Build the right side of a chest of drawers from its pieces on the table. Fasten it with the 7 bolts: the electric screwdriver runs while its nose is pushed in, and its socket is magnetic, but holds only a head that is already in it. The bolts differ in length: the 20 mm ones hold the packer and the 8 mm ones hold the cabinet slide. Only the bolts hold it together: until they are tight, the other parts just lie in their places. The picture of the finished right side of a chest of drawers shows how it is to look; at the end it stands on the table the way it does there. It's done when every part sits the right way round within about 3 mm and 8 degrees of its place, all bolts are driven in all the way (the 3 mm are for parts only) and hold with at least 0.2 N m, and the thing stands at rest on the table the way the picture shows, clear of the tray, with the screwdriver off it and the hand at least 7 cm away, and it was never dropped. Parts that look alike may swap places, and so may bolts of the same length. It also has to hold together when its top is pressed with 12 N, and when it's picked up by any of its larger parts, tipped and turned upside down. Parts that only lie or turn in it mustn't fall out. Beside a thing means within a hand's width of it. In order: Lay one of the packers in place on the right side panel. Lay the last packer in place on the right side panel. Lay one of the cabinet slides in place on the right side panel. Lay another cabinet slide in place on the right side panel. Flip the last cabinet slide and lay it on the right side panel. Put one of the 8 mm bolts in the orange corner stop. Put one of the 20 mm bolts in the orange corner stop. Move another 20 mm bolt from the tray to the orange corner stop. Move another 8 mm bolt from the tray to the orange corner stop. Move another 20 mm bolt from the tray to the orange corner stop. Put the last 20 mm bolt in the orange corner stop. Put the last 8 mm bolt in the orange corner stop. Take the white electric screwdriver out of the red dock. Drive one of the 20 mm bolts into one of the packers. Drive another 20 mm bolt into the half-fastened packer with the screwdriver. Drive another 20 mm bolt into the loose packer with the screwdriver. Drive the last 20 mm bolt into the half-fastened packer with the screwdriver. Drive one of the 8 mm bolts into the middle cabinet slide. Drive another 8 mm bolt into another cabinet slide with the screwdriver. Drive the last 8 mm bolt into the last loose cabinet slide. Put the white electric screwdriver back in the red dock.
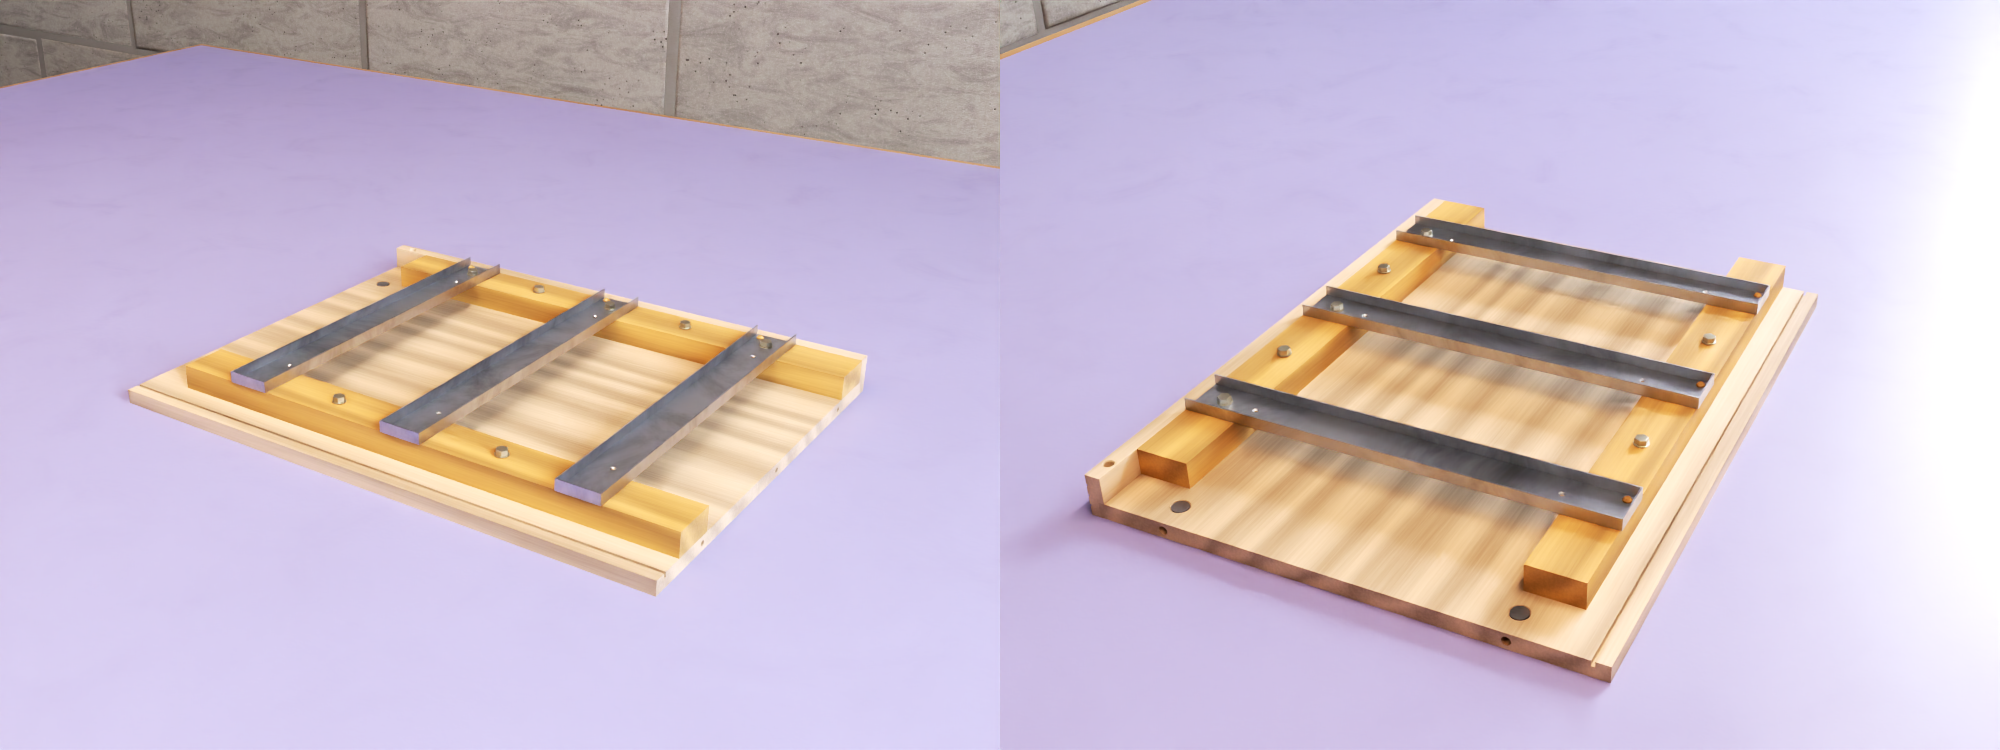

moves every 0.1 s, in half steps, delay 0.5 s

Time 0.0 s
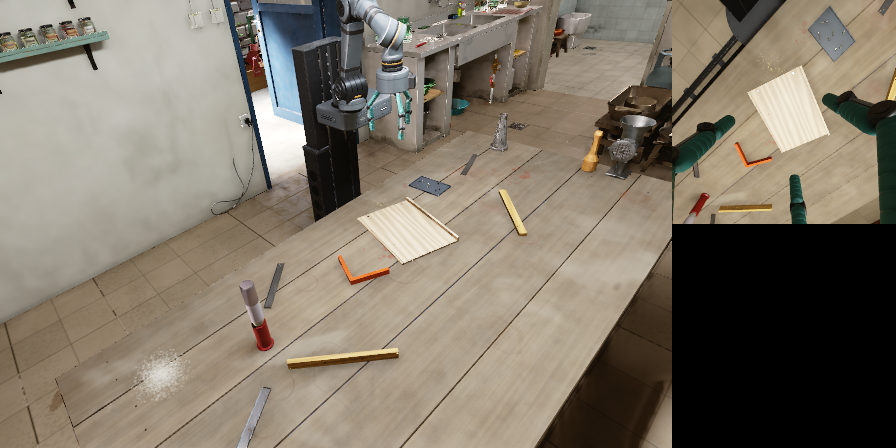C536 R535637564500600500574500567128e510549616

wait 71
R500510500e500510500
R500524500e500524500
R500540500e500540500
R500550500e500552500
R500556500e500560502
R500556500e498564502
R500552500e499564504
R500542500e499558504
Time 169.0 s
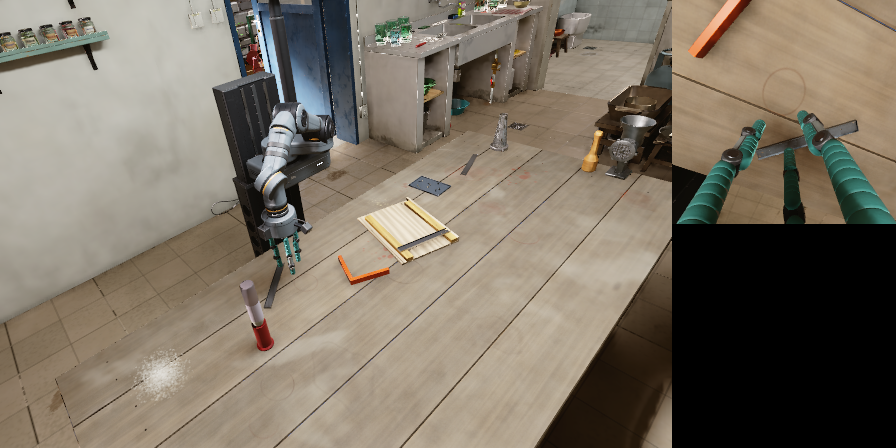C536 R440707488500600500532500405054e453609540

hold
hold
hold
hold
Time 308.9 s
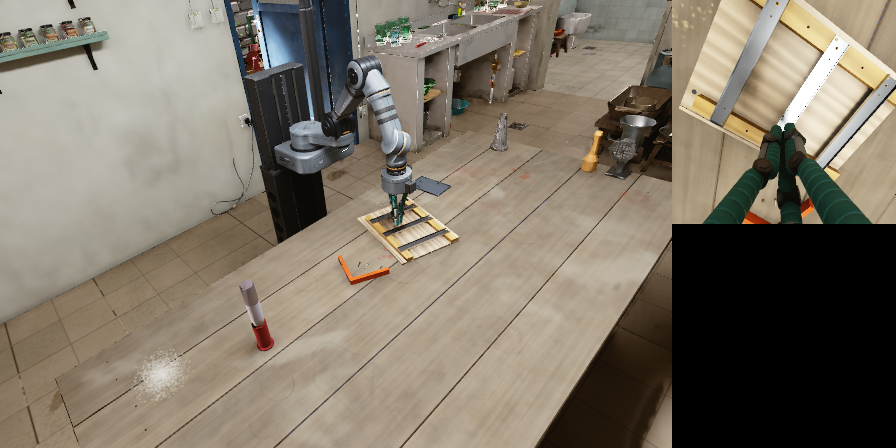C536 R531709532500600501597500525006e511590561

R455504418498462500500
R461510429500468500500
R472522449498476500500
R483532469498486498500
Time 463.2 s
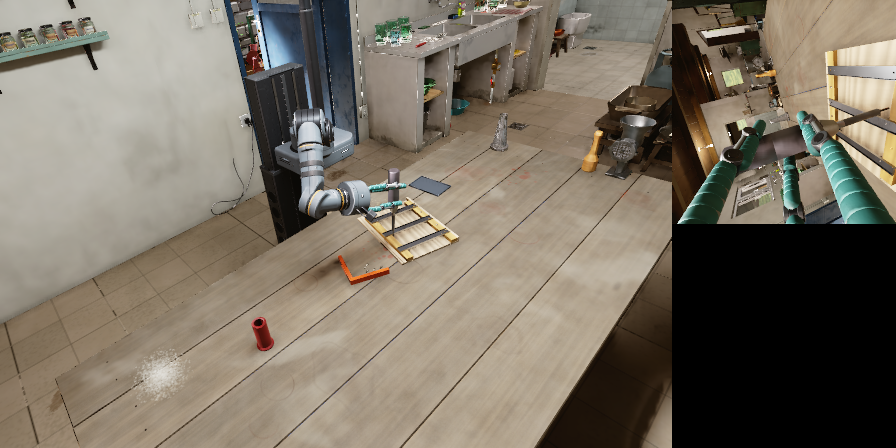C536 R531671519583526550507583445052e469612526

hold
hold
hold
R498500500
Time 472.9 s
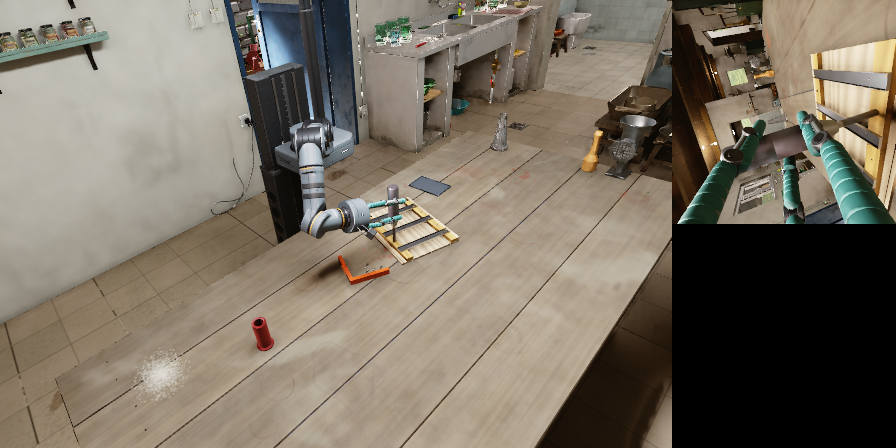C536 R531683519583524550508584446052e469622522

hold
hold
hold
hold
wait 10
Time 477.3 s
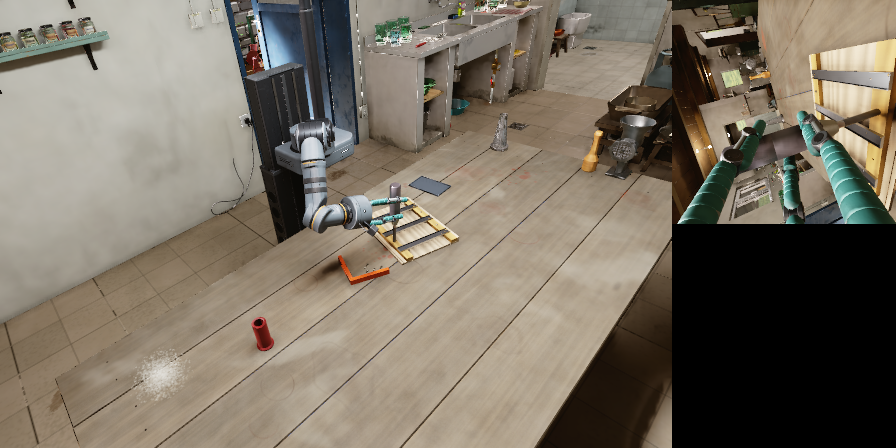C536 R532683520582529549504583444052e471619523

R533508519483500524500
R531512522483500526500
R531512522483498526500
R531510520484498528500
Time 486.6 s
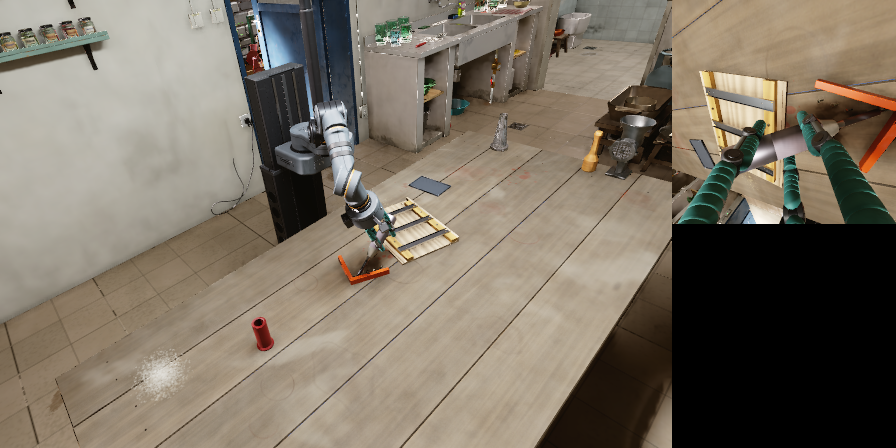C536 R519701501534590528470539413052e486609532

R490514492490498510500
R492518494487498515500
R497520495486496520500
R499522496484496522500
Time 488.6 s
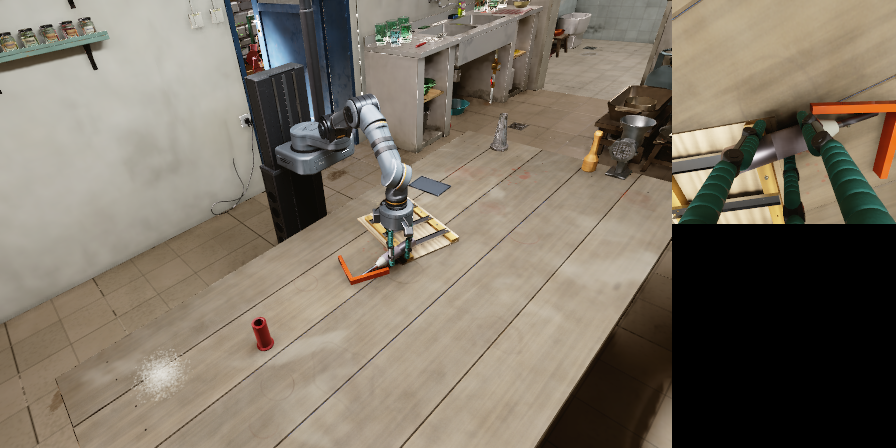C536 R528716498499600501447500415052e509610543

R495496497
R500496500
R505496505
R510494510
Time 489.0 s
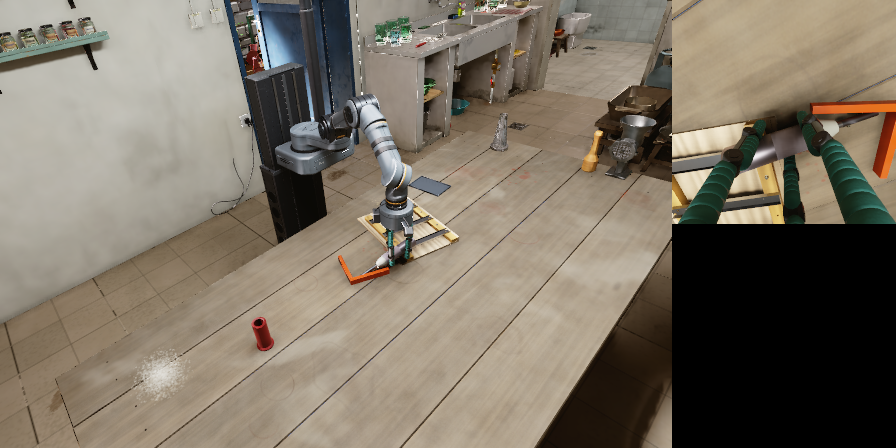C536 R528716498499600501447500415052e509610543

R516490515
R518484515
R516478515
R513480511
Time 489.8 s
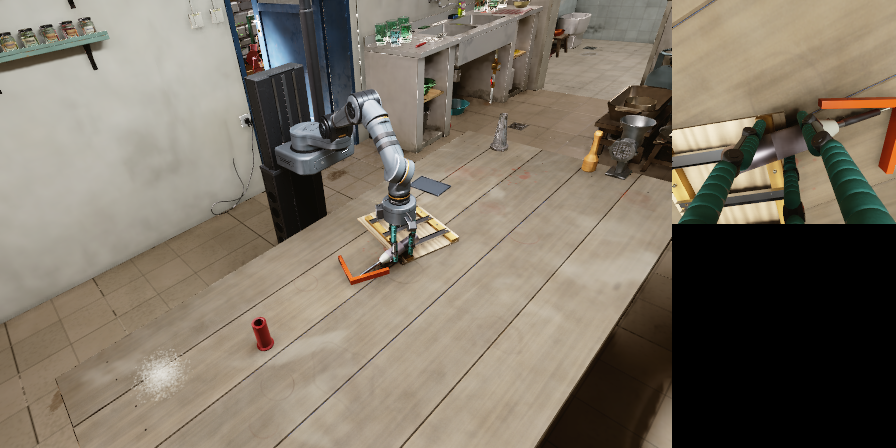C536 R532713501500600499448499415052e512607547

hold
hold
hold
hold
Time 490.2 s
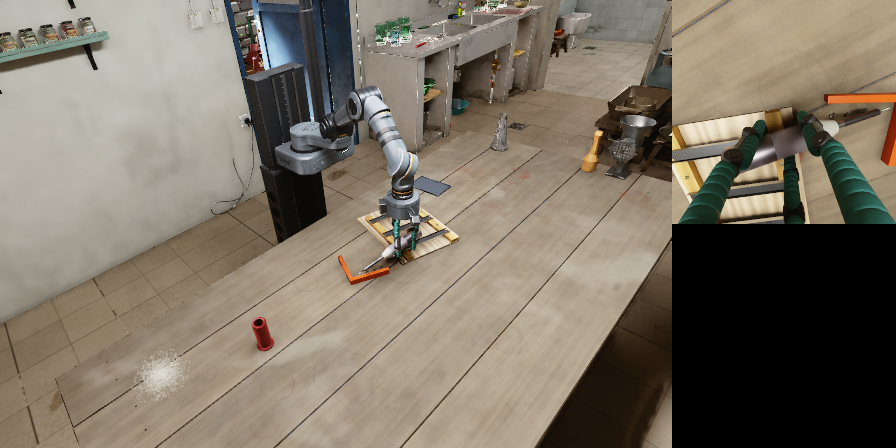C536 R533711502500600499448499415052e512606548

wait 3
R502496502
R502492502
R502486502
R505476503
R505466503
R501456506502500500500
R497446507505498497500
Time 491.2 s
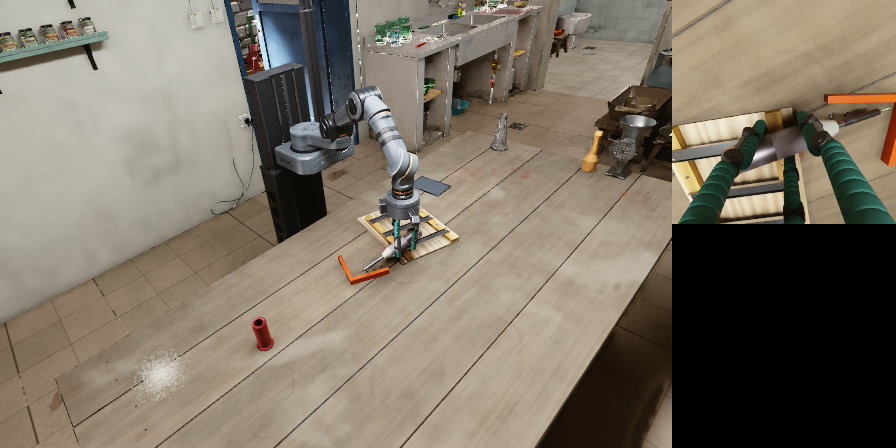C536 R534711502500600499448499415052e512606548

R496440517510496492500
R495436532519494485500
R494436548528490477500
R493436561536486467500
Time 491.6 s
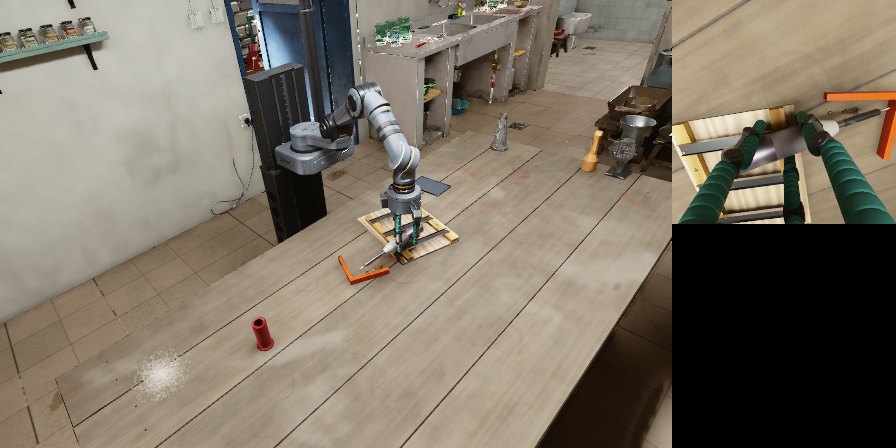C536 R535704503500600500448500415052e512602550

R491440568541486462500
R489442568542486460500
R486446565542486458500
R481450562539486456500
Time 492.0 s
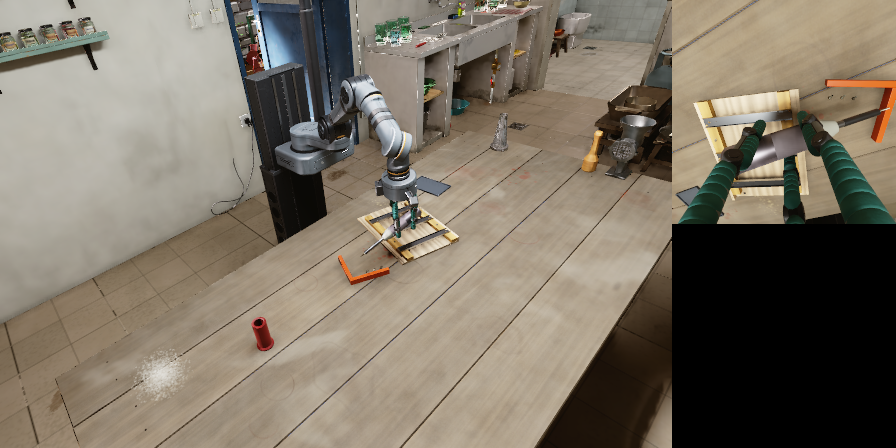C536 R534691509510599513453516413052e505596551

R476456557539486454500
R474460551539488454500
R472470547539490454500
R469478544537492455500
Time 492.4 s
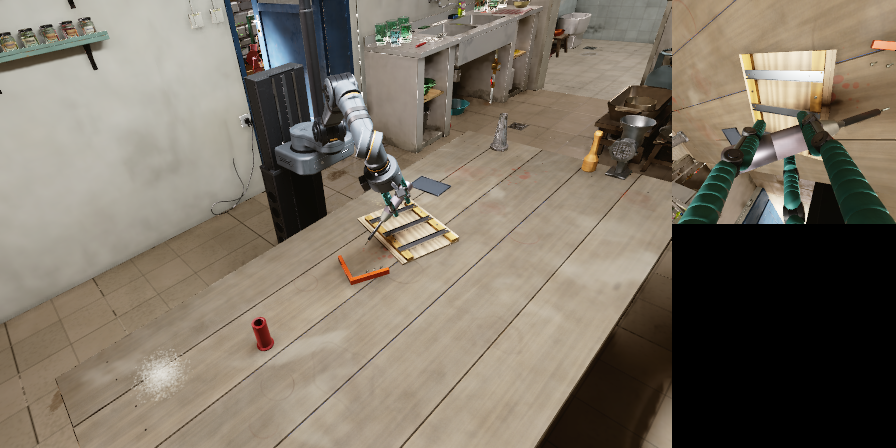C536 R531678524535584542473552419052e492594545

R473488537532494460500
R477498528524496470500
R486508520516496480500
R492518512510498490500
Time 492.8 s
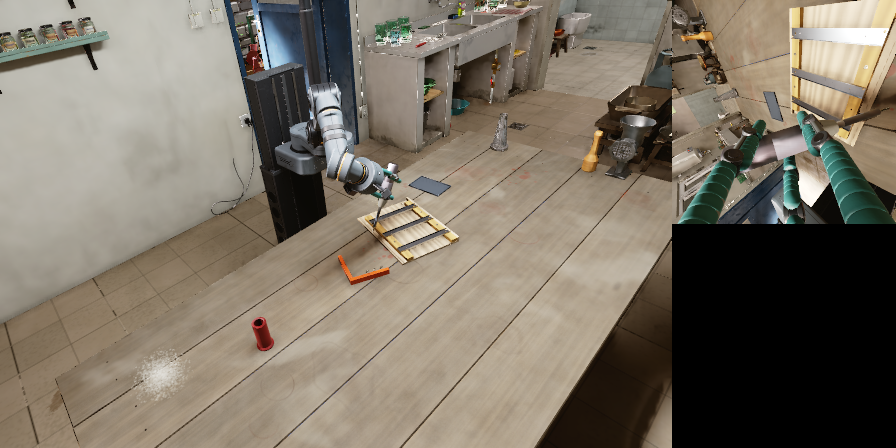C536 R526670535554554565502576435052e479599536

R497524505
R500524500
R500518500
R500514500500500500500
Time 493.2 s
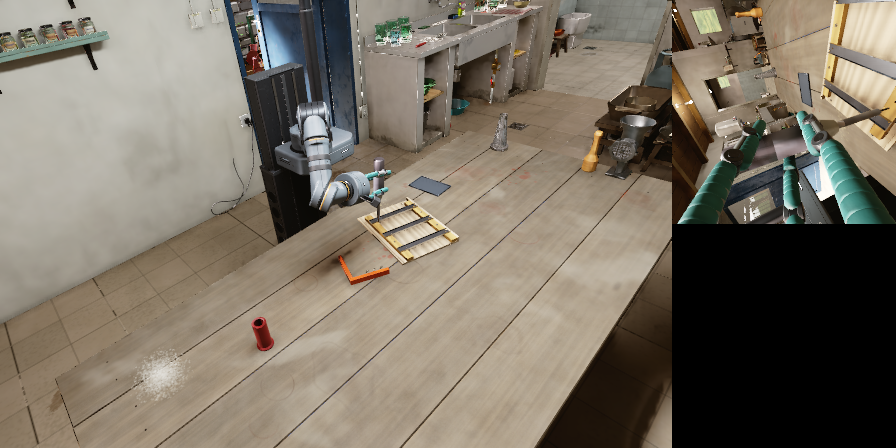C536 R521670541561527574524583450052e472608528

R498508500
hold
hold
R500498500
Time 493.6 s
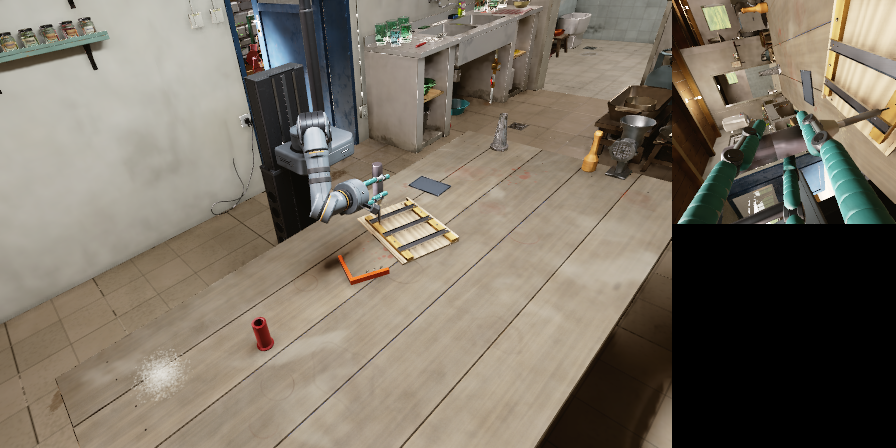C536 R521675542561525575525584452052e472612526

hold
hold
hold
hold
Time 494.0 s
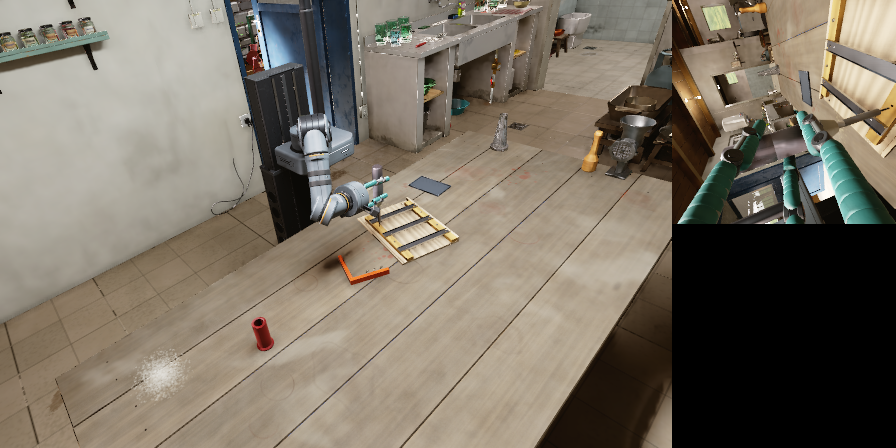C536 R520676542561525575525584452052e472614525

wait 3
R502502498
R501504496
R501504496
R500502498
R500502500
R500502502
hold
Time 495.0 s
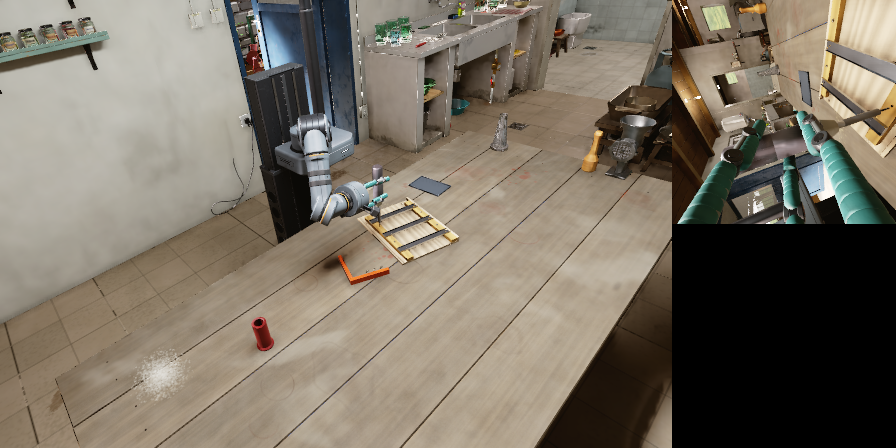C536 R521677541561525575525584452052e473615524

R499500504
R498502502
R500504500
R500498500
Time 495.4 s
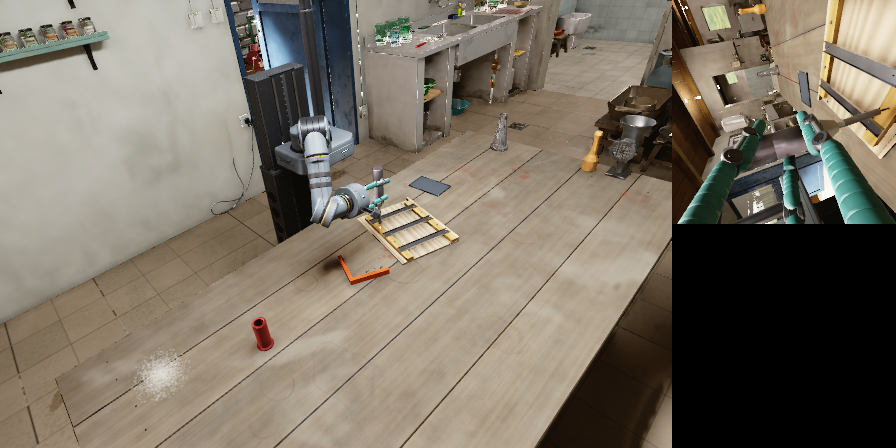C536 R521678541561525575525584452052e473615524

hold
hold
hold
hold
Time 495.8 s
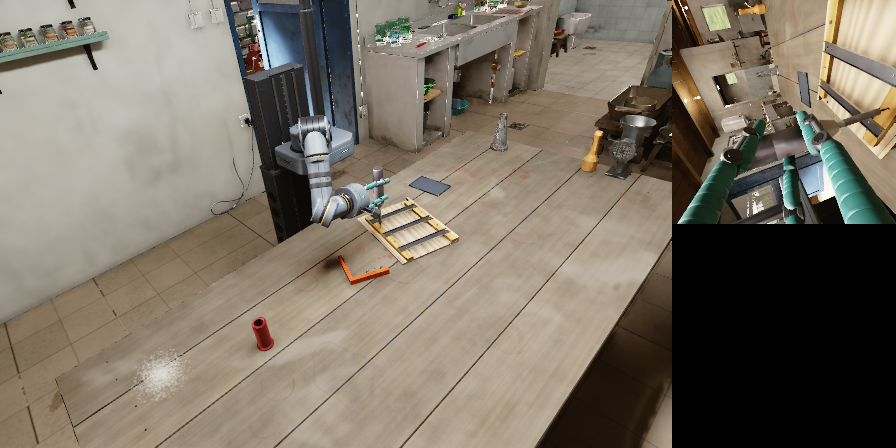C536 R521678541561525575525584452052e473615524

hold
hold
hold
R504498499
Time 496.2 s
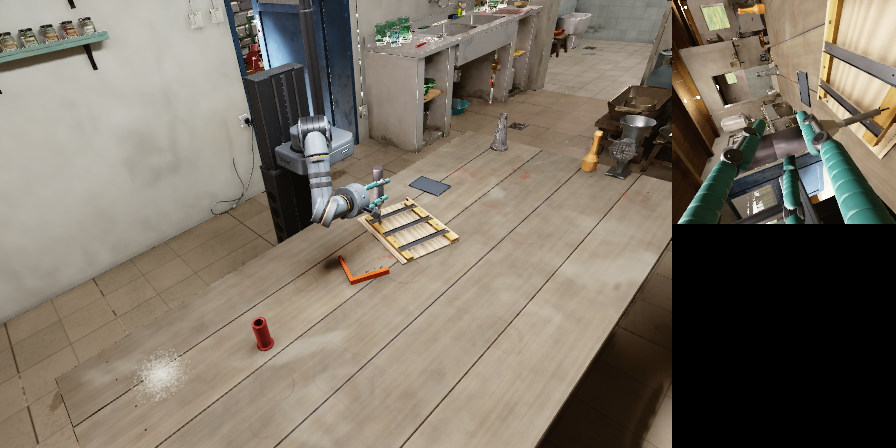C536 R521678541561525575525584452052e473615524

hold
R501500504
R497500503
R494500501
R493500497
R497500497500500500500
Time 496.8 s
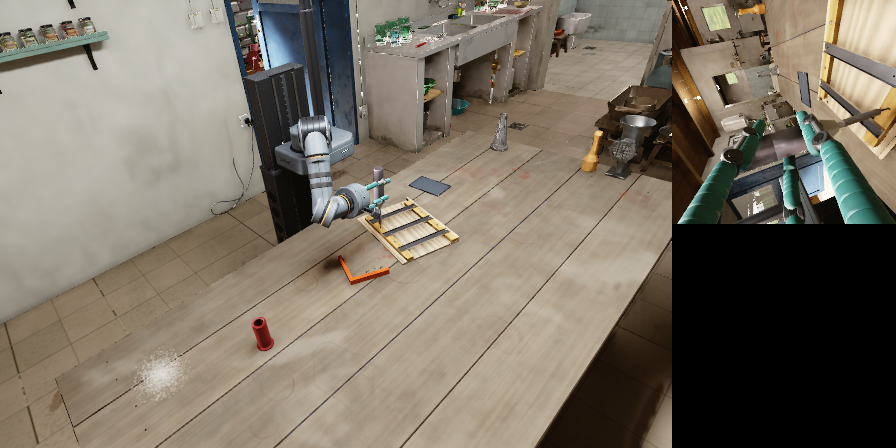C536 R521678541561525575525584452052e473615524

R501498496
hold
R502498500
R502498502
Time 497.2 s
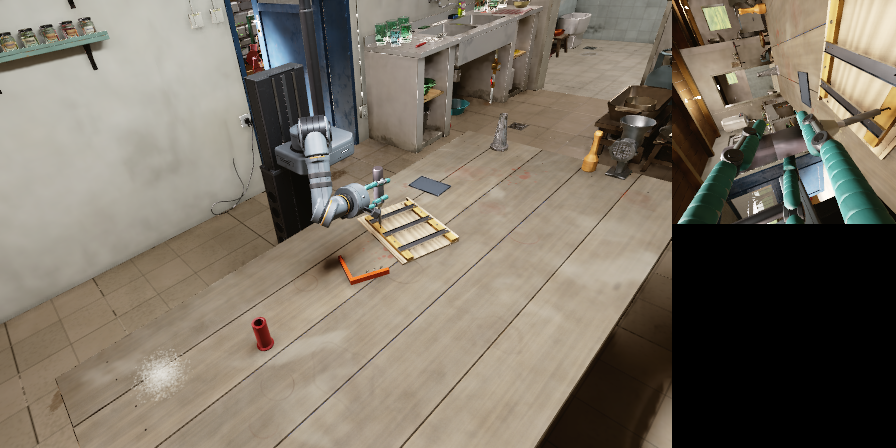C536 R521678541561525575525584452052e472615524

hold
R500498502
hold
hold
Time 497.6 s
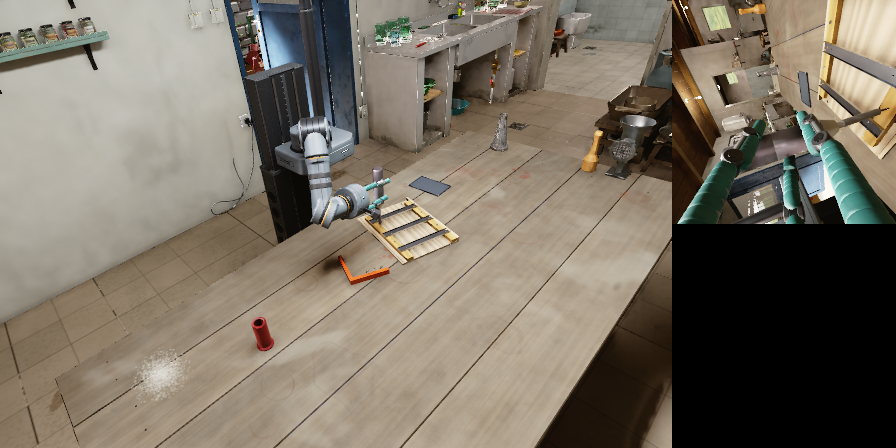C536 R521678541561525575525584452052e473616524

R500500500
hold
R500502500
R500504500
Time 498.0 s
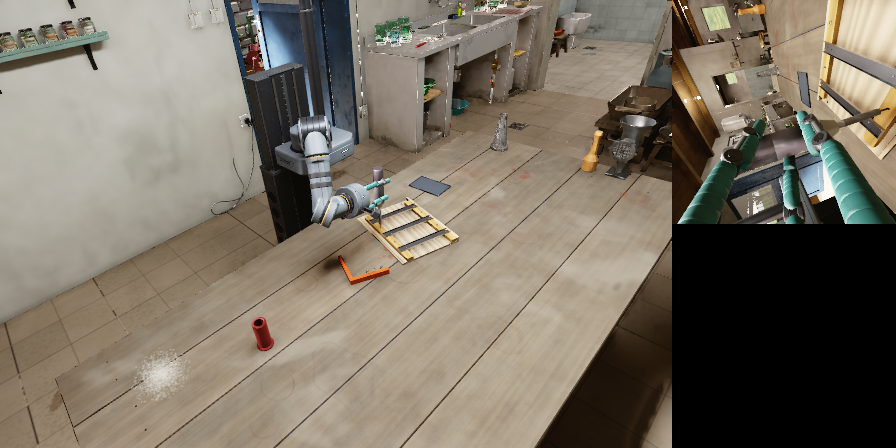C536 R521678541561525575525584452052e473615524

R500504500
R500504500
R498506500
R500506500
R500506500
R500506500
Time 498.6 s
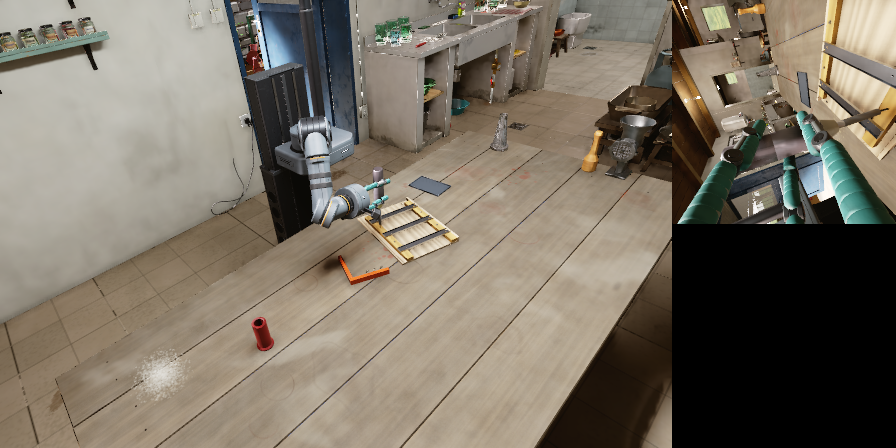C536 R521679541561525575525584452052e473616524

R500508500
R500508498
R500498500
hold
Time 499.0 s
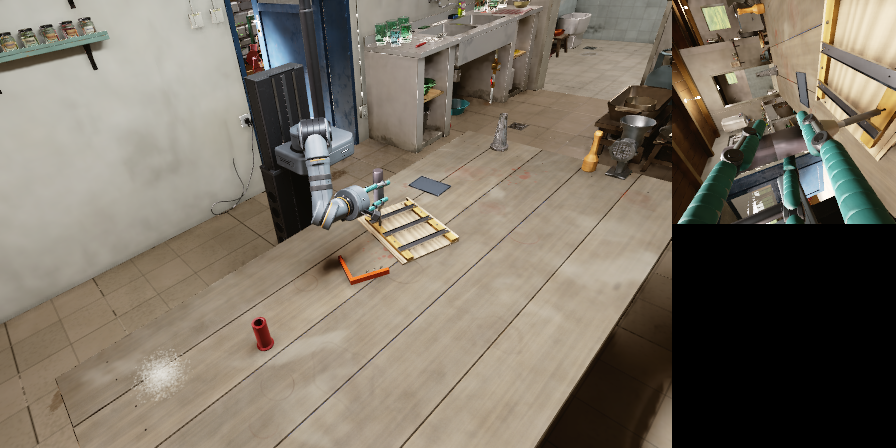C536 R521680541561525575525584452052e473617523

hold
hold
hold
hold
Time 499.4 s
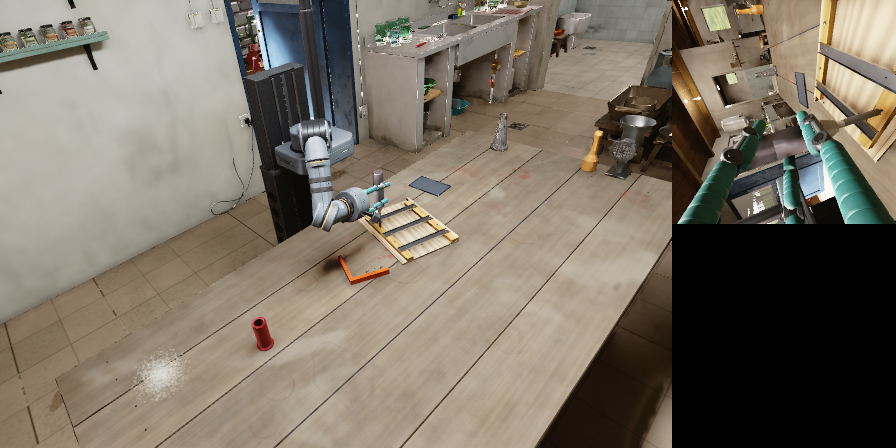C536 R521681541561524575525584452052e473618523

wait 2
R500502498
R500504498
R500506500
R500508500
R500508500
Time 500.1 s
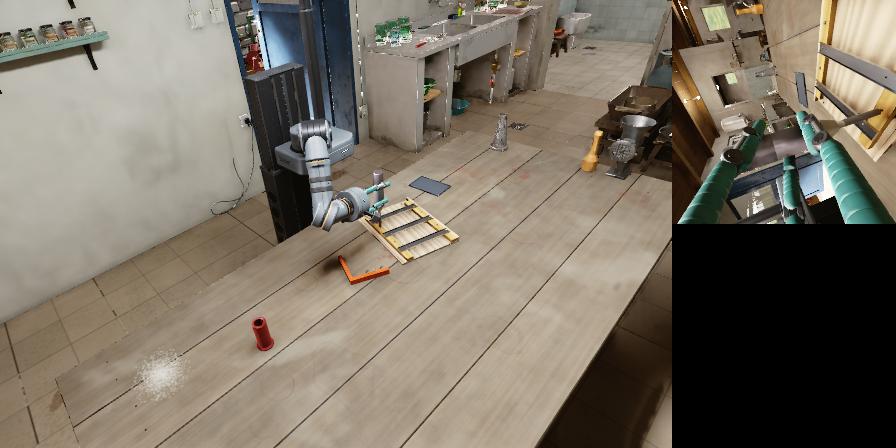C536 R521681541561525575525584452052e473618523

hold
hold
hold
R500506502
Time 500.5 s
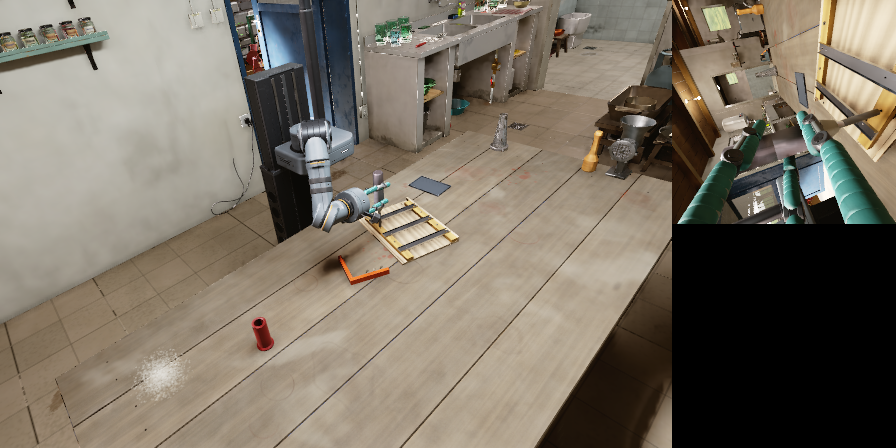C536 R521682541561524575525584452052e473618523

hold
hold
hold
hold
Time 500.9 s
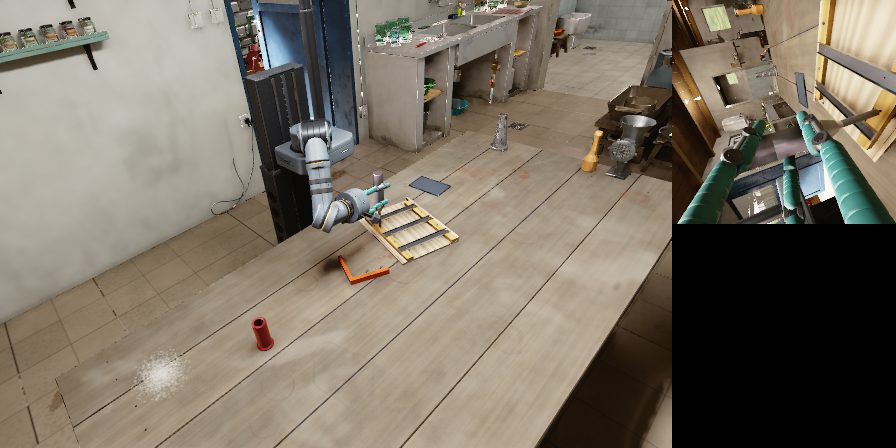C536 R521682541561524575525584452052e473619523

R500506500
R500506500
hold
hold
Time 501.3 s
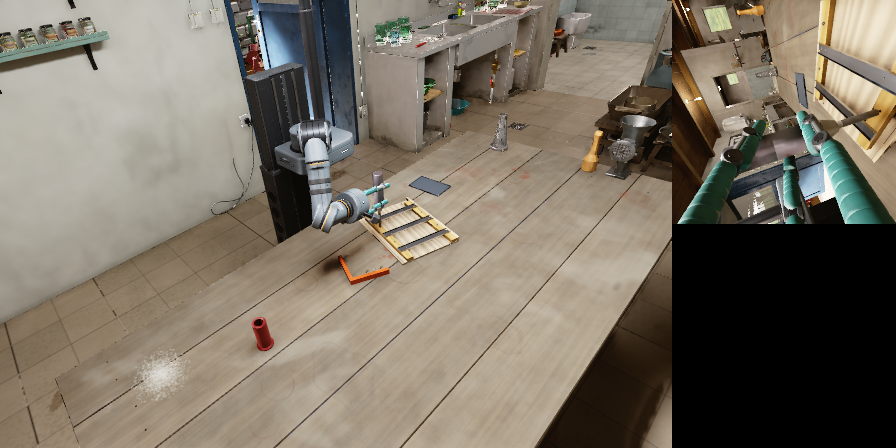C536 R521682541562524575525584452052e473619523

hold
hold
R500506500
hold
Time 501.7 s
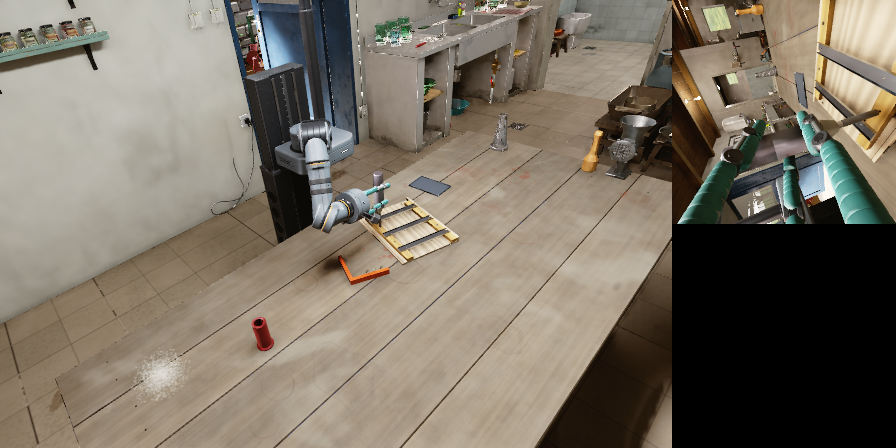C536 R521682541561524575525584452052e473619523

hold
hold
hold
hold
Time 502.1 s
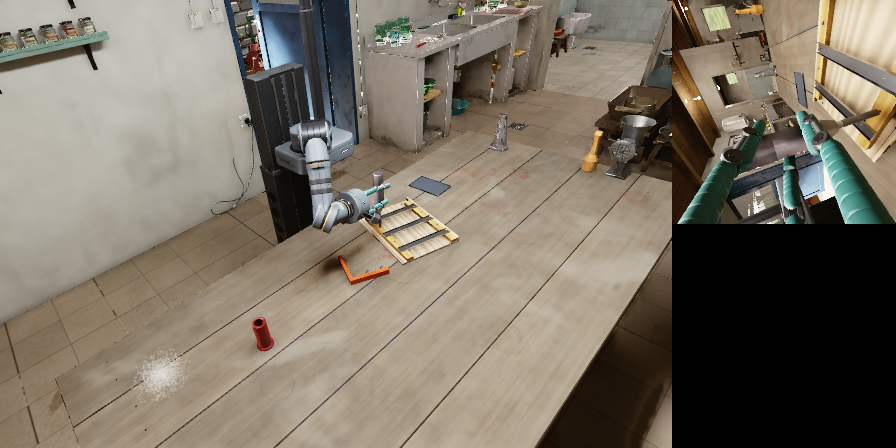C536 R521682541561524575525584452052e473619523

R500506500
hold
R500506500
hold
